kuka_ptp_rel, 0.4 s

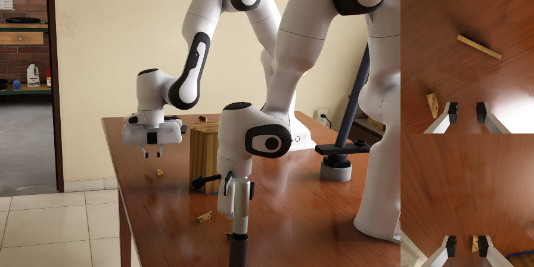R joints 5 30 10 126 6 24 -74, 585 -203 44, -3 13 -99, -99 12 5, 30. L joints -2 16 10 153 -14 11 -8, 458 282 48, 0 0 -100, -49 -87 0, 26. Camera 860 1435 626, -25 -92 -29, -97 25 3

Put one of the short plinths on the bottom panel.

R: PTP_REL {A1 12.44, A2 1.44, A3 -11.13, A4 -1.54, A5 -1.24, A6 -0.64, A7 24.63}
